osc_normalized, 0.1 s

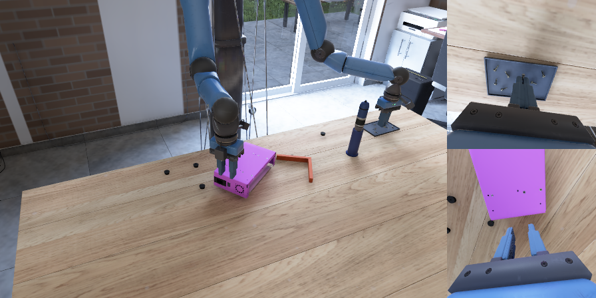R 564 -273 871, -1 4 -100, 78 63 2, 30. L 401 531 792, -4 -1 -100, -1 -100 1, 2. Base. Camera 1356 -606 1547, -77 31 -56, 37 93 0

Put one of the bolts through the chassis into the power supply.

[-0.001, 0.075, 0.017, 0.028, -0.021, 0.133, 0.45, 0.039, -0.106, 0.055, -0.029, -0.016, -0.051, 1.00, 0.000, 0.000, 0.000]
